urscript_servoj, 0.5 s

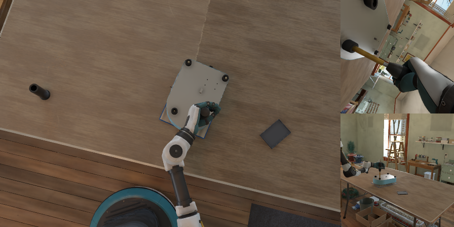R joints 2 22 84 -59 -51 4, 458 -532 234, -2 -98 -21, 100 -2 1, 0, tips 16 43 122, 21 49 125, 5 45 123, -13 47 121, -27 58 109. Torso joints 444. Base. Camera 307 -311 1259, 18 -6 -98, -30 -95 0
servoj([0.0413, 0.3902, 1.4704, -1.0231, -0.8899, 0.0724])
rq_move(255)
set_thumb([0.016, 0.043, 0.122])
set_index([0.021, 0.049, 0.125])
set_middle([0.005, 0.045, 0.123])
set_ring([-0.013, 0.047, 0.121])
set_little([-0.027, 0.058, 0.109])
set_torso([0.444])
set_base([0.000, 0.000, 0.0000])

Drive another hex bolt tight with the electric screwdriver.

servoj([0.0392, 0.3880, 1.4635, -1.0283, -0.8870, 0.0760])
set_thumb([0.025, 0.062, 0.114])
set_index([0.018, 0.025, 0.112])
set_middle([0.004, 0.042, 0.121])
set_base([0.000, 0.000, -0.0003])
